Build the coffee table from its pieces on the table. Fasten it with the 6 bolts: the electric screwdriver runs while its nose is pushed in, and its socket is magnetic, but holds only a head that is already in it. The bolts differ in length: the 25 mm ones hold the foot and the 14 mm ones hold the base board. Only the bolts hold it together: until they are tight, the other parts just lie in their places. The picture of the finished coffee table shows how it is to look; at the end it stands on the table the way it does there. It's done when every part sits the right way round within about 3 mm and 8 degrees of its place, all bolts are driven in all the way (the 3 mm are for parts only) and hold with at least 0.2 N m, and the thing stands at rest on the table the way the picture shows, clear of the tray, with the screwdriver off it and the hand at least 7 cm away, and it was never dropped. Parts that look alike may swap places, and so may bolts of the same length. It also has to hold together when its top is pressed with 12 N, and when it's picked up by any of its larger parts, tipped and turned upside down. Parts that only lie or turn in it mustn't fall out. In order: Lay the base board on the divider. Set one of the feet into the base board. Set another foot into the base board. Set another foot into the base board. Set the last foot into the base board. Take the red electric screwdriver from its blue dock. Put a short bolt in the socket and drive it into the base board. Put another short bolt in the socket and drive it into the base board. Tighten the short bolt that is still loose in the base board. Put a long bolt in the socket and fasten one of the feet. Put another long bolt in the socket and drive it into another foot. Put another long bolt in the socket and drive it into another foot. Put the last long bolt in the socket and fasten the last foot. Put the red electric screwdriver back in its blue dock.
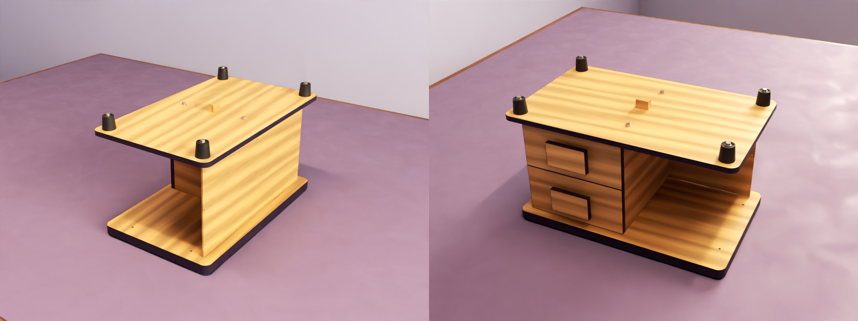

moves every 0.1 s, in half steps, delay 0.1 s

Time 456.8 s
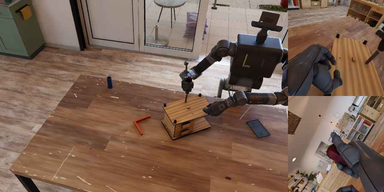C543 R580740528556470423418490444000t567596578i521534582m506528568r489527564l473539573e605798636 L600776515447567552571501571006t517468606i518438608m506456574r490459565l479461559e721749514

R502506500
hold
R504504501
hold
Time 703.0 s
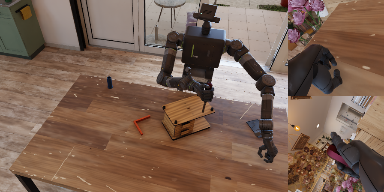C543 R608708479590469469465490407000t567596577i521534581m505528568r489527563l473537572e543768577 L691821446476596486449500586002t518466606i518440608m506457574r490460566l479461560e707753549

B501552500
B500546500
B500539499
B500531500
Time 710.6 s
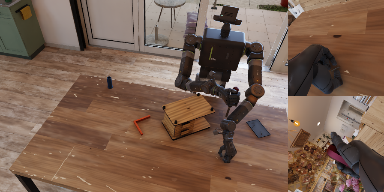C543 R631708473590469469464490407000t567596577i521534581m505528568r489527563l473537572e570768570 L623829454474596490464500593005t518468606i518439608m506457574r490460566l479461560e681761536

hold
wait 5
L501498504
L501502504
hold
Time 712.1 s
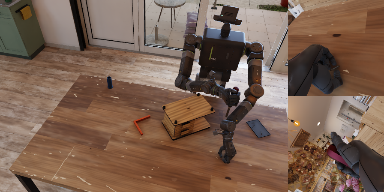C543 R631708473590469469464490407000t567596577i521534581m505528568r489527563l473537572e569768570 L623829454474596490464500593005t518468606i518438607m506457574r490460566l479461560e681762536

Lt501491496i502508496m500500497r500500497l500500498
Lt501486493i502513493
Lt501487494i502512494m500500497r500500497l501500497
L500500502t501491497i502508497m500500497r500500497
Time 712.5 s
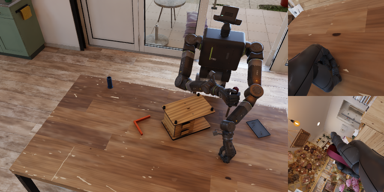C543 R631708473590469469464490407000t567596577i521534581m505528568r489527563l473537572e569768570 L623830454474596490464500593000t518460602i519446604m506457571r490460563l479461558e680762537

L500502502m500500497l501499497
Lt501493497i501507497m500500497r500500497
L500504502t500496498i497505497m500500497r500500497l500500498
Lt501497499i497504498m500500497l500500498
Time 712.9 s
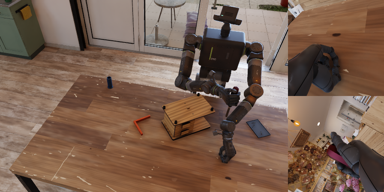C543 R631708473590469469464490407000t567596577i521534581m505528568r489527563l473537572e569768570 L623830454474596490464500593000t518459603i521446605m506457567r490460560l479460554e680762537

L503506504t501498499i499503499m500500497r500499497l500500498
Lt502494497i501507497m500499498
Lt502491495i501508495m500499498l500499498
L503504504t502489495i501511495r500499499
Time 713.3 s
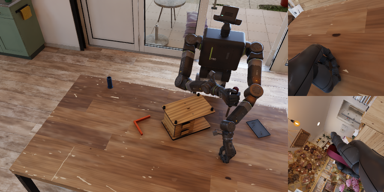C543 R631708473590469469464490407000t567596577i521534581m505528568r489527563l473537572e569768570 L623830454474596490464500593000t518459603i520446605m506456564r490459557l479460552e680762537

Lm500499499
Lr500499499l500499499
L503506504t502488494i501511494r499499499
hold
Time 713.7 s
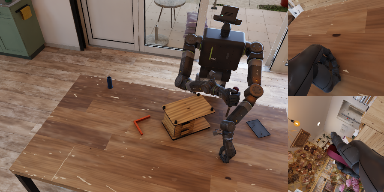C543 R631708473590469469464490407000t567596577i521534581m505528568r489527563l473537572e569768570 L623830454474596490464500593000t518459604i520447606m506455563r490457556l478458551e680762537

hold
Lt503488493r500499500
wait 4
Li501511493e473572546
hold
hold
hold
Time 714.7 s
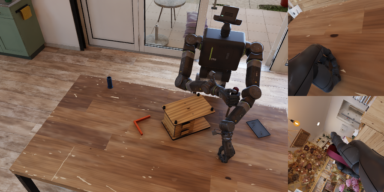C543 R631708473590469469464490407000t567596577i521534581m505528568r489527563l473537572e569768570 L621830454473596490465500594000t518459604i520447606m506455563r490457556l478458551e677770542

L509502504
L505494505
L505488503
L504480501
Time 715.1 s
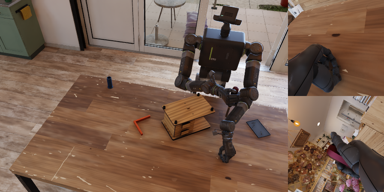C543 R631708473590469469464490407000t567596577i521534581m505528568r489527563l473537572e570768570 L623829454474596490464500593000t519459604i520447606m506455563r490457556l478458551e678771542

L500476502
L499474504
L499482504
L500490502
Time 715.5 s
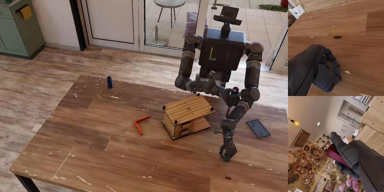C543 R631708473590469469464490407000t567596577i521534581m505528568r489527563l473537572e570768570 L623825454474596490464500593000t519459605i520447606m506455563r490457556l478458551e679771542

hold
hold
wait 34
Lt503488493
hold
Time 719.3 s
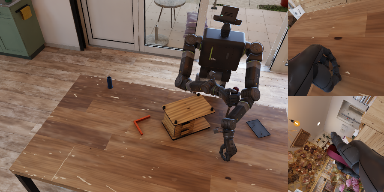C543 R631708473590469469464490407000t567596577i521534581m505528568r489527563l473537572e570768570 L623825454474596490464500593000t519459605i520447606m506455563r490457556l478458551e679771542

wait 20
Lt502489493
hold
hold
hold
hold
hold
hold
hold
hold
hold
hold
hold
hold
hold
hold
hold
hold
R499496504 L501488504
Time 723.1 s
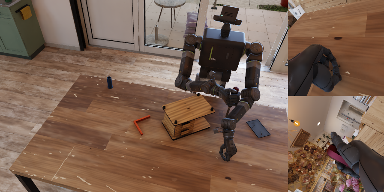C543 R631708473590469469464490407000t567596577i521534581m505528568r489527563l473537572e570768570 L623825454474596490464500593000t519459605i520447606m506455563r490457556l478458551e679771542

R496496509 L501478504
R494496509500500502500 L496462491497502507500
R494496509 L491446475493504518500
L489440464489506527500
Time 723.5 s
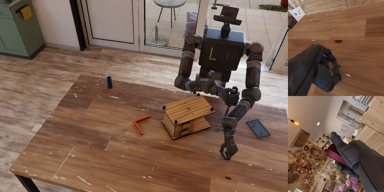C543 R630708474590470469464490407000t567596577i521534581m505528568r489527563l473537572e569769571 L622818452469594488465500594000t519459605i520447606m506455563r490457556l478458551e681769540

L490444459488506531500
R501496504 L492446461487506535500
L493446467487506535500
L495448475487508535500i501511492
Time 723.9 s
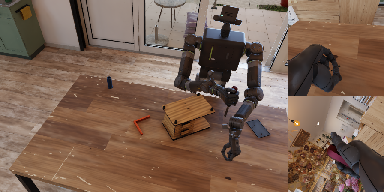C543 R630708474590470469464490407000t567596577i521534581m505528568r489527563l473537572e569769571 L619807443447583483470501595000t519459605i520447606m506455563r490457556l478458551e684768539

L494450481489508535500
L496450489489508535500
L495448495489508537500i501511492
L496448501489506537500e527510503
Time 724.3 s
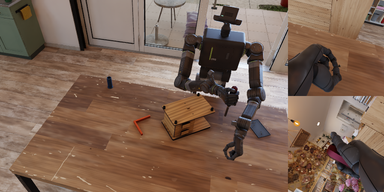C543 R630708474590470469465490407000t567596577i521534581m505528568r489527563l473537572e569769571 L617796440427565481475501597000t519459605i520447606m506455563r490457556l478458551e689770539

L497448507491506536500
L498448513491508536500
L501448516491508536500
L502448522491506536500
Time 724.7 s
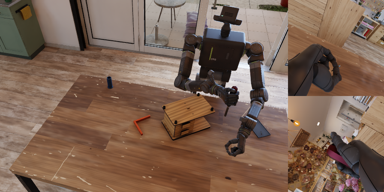C543 R630708474590470469465490407000t567596577i521534581m505528568r489527563l473537572e568769571 L616784441412543481480501598000t519459605i520447606m506455563r490457556l478458551e695773541

L504448528493506536500
L505448534493508536500
L506448540493508536500
L505454548493508536500
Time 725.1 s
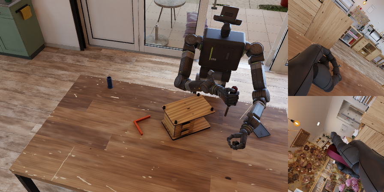C543 R630708474590470469465490407000t567596577i521534581m505528568r489527563l473537572e568769571 L617773447403518484484501599000t519459605i520447606m506455563r490457556l478458551e701778545

L507452556493508536500
L510452559495508536500
L511452563494508534500
L508462551495506527500
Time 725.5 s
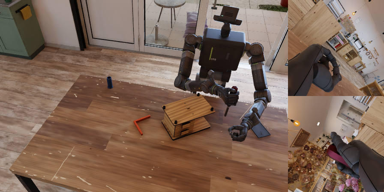C543 R630708474590470469465490407000t567596577i521534581m505528568r489527563l473537572e568769571 L620763458401492489489502599000t519459605i520447606m506455563r490457556l478458551e707784551

L505472538498504519500
L500482522500504510500
L498490513499502504500
hold
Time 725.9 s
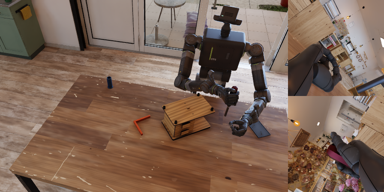C543 R630708474590470469465490407000t567596577i521534581m505528568r489527563l473537572e568769571 L621759463402483491491502600000t519459605i520447606m506455563r490457556l478458551e708787554

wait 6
L498496502
hold
hold
hold
